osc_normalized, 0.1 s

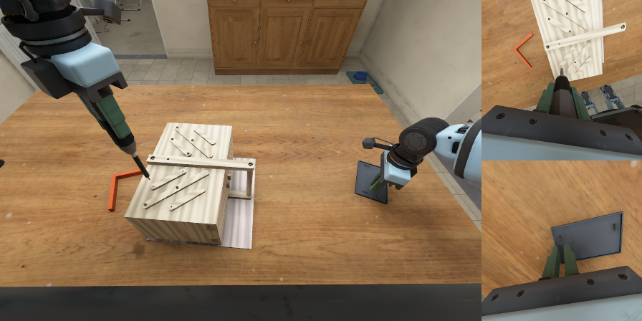R 494 -413 51, -1 1 -100, 91 -42 -1, 10. L 423 204 360, -1 0 -100, -53 -85 1, 29. Base. Camera 174 0 579, 62 0 -78, -1 -100 0

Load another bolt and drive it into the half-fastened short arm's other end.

[0.003, -0.001, -0.025, 0.000, 0.000, 0.000, 0.82, -0.002, 0.003, -0.022, 0.000, 0.000, 0.000, 1.00, 0.000, 0.000, 0.000]
